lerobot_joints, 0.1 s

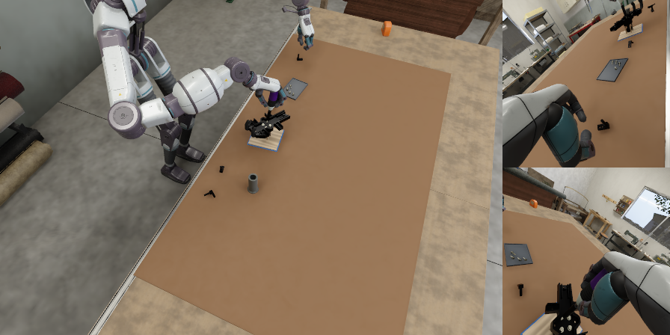R joints 67 49 -56 115 47 -61 31, 694 -120 976, 9 8 -99, 87 48 12, 25, tips 21 38 152, 33 83 154, 9 83 153. L joints 40 71 -36 89 98 -45 -44, 635 527 829, 1 0 -100, -76 65 -1, 9, tips 25 -37 133, 26 -79 136, 8 -54 93. Torso joints 510. Base. Camera 1089 -1178 2033, -25 54 -80, 91 42 0
{"right_j1.pos": 67.5, "right_j2.pos": 49.3, "right_j3.pos": -56.0, "right_j4.pos": 115.2, "right_j5.pos": 47.3, "right_j6.pos": -61.4, "right_j7.pos": 30.6, "right_grip.pos": 21, "right_thumb_x.pos": 21.4, "right_thumb_y.pos": 37.6, "right_thumb_z.pos": 152.0, "right_index_x.pos": 33.0, "right_index_y.pos": 82.6, "right_index_z.pos": 153.7, "right_middle_x.pos": 9.1, "right_middle_y.pos": 83.4, "right_middle_z.pos": 153.4, "left_j1.pos": 39.6, "left_j2.pos": 71.5, "left_j3.pos": -36.5, "left_j4.pos": 88.9, "left_j5.pos": 97.9, "left_j6.pos": -45.3, "left_j7.pos": -43.8, "left_grip.pos": 8, "left_thumb_x.pos": 24.6, "left_thumb_y.pos": -37.3, "left_thumb_z.pos": 133.4, "left_index_x.pos": 25.9, "left_index_y.pos": -79.3, "left_index_z.pos": 135.7, "left_middle_x.pos": 8.5, "left_middle_y.pos": -54.4, "left_middle_z.pos": 92.6, "t1.pos": 509.7, "forward.pos": 0.0, "left.pos": 0.0, "turn_left.pos": 0.0}

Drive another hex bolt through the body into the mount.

{"right_j1.pos": 67.3, "right_j2.pos": 49.2, "right_j3.pos": -56.0, "right_j4.pos": 115.2, "right_j5.pos": 47.2, "right_j6.pos": -61.3, "right_j7.pos": 30.6, "right_grip.pos": 8, "right_thumb_x.pos": 22.7, "right_thumb_y.pos": 60.6, "right_thumb_z.pos": 144.1, "right_index_x.pos": 31.1, "right_index_y.pos": 72.3, "right_index_z.pos": 150.6, "right_middle_x.pos": 8.4, "right_middle_y.pos": 71.3, "right_middle_z.pos": 148.5, "left_j1.pos": 39.6, "left_j2.pos": 71.5, "left_j3.pos": -36.5, "left_j4.pos": 89.0, "left_j5.pos": 98.0, "left_j6.pos": -45.2, "left_j7.pos": -43.9, "left_grip.pos": 8, "left_thumb_x.pos": 24.6, "left_thumb_y.pos": -37.2, "left_thumb_z.pos": 133.4, "left_index_x.pos": 25.5, "left_index_y.pos": -79.3, "left_index_z.pos": 135.6, "left_middle_x.pos": 8.5, "left_middle_y.pos": -54.1, "left_middle_z.pos": 92.2, "t1.pos": 509.8, "forward.pos": -0.1, "left.pos": 0.1, "turn_left.pos": 0.0}
